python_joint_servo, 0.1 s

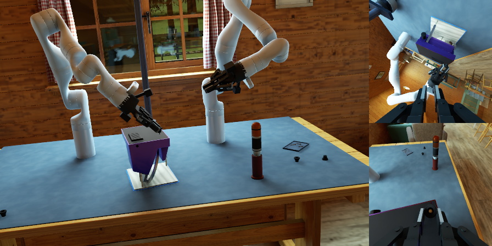R joints -3 33 -33 97 -33 42 87, 493 20 239, 0 67 -74, 100 -4 -4, 23. L joints -37 24 -7 108 -52 94 110, 408 254 348, 1 -93 -38, 88 19 -44, 14. Camera 1786 22 599, -96 8 -27, 11 99 -8
right.servo_j([-0.060, 0.581, -0.573, 1.686, -0.573, 0.732, 1.515])
right.gripper.move(0.023)
left.servo_j([-0.639, 0.410, -0.116, 1.888, -0.909, 1.635, 1.922])
left.gripper.move(0.014)

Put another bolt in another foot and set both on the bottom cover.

right.servo_j([-0.060, 0.585, -0.574, 1.691, -0.574, 0.722, 1.519])
right.gripper.move(0.000)
left.servo_j([-0.653, 0.424, -0.050, 1.837, -0.792, 1.628, 1.787])
left.gripper.move(0.019)
